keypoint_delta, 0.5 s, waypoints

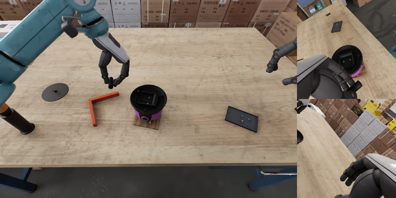R 339 243 289, -9 98 18, -41 -21 89, 29, tips 15 25 124, 24 69 126, 6 69 125. L -114 309 335, -31 93 -22, -93 -34 -15, 9, tips 16 -34 124, 24 -57 126, 7 -58 125. Base. Head 0 50. Camera 495, 0 77 64, 100 0 0

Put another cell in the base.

R500500500498499504502501496t500500500i500499500 L585523485496503535480497519t502485495i498508497m499506497
